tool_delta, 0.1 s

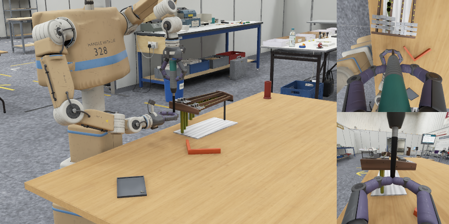R 15 518 1813, 75 -1 66, 66 0 -75, 0, tips 0 -8 129, 0 6 130. L 11 372 1810, 0 100 0, 82 0 -58, 24, tips 0 22 130, 0 -19 131. Base. Camera 640, -1 27 96, 100 3 0

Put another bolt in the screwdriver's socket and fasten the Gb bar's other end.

R500500500500500500507t500494501i500507500 L500500499500500500485t500487493i500521488 B500500500
